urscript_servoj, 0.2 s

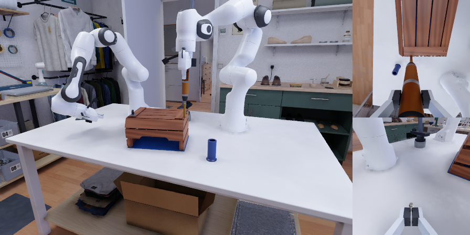R joints -24 30 4 125 16 90 10, 386 -414 92, -71 58 -40, 63 78 -1, 2. L joints 38 -25 -11 139 -4 64 -46, 435 169 366, 1 -3 -100, -97 -23 -1, 31. Camera 1372 523 468, -88 -38 -29, -39 92 -1
servoj([-0.4143, 0.5238, 0.0626, 2.1788, 0.2792, 1.5746, 0.1736]) # right
rq_move(249) # right
servoj([0.6682, -0.4335, -0.1857, 2.4262, -0.0658, 1.1178, -0.8107]) # left
rq_move(156) # left

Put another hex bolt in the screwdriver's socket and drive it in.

servoj([-0.4481, 0.5332, 0.0877, 2.2414, 0.5331, 1.5616, 0.2298]) # right
rq_move(244) # right
servoj([0.6679, -0.4342, -0.1848, 2.4242, -0.0670, 1.1207, -0.8094]) # left
rq_move(255) # left
